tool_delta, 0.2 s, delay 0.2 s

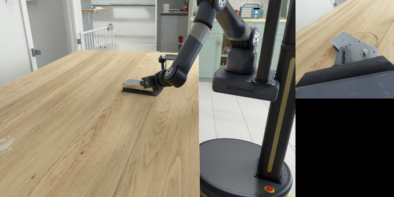R -20 375 1103, -57 36 74, 80 1 60, 6. Base. Camera 429, 0 38 93, 100 0 0

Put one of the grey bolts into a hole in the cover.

R496500500500499500506 B500500500
